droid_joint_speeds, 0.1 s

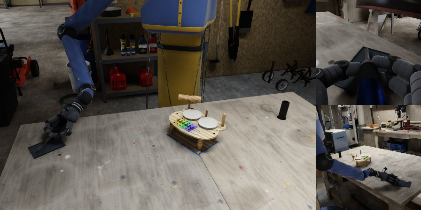R joints 26 50 -75 91 45 -40 149, 819 -433 42, 91 -23 -36, -24 -97 1, 11, tips 0 -19 157, 15 15 159, -15 13 159. Torso joints 894. Base. Camera 1640 344 793, -83 -24 -50, -28 96 0

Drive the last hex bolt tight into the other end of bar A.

[-0.01, 0.02, 0.01, 0.02, 0.00, 0.00, 0.00, 1.00, 0.000, 0.000, 0.000, 0.000, 0.000, 0.000, 0.000, 0.000, 0.000, 0.000, 0.000, 0.000, 0.00]
